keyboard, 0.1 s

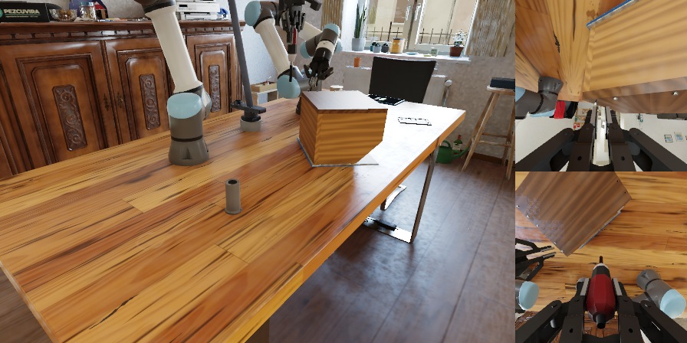R 124 70 1252, -1 100 0, -59 0 -80, 30. L 233 245 1384, -33 64 -70, 91 4 -40, 10. Camera 489, 0 43 90, 100 -1 0

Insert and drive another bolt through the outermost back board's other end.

R> d14 f1 w14 x11 L> d17 r2 w6 i2 l1 x1
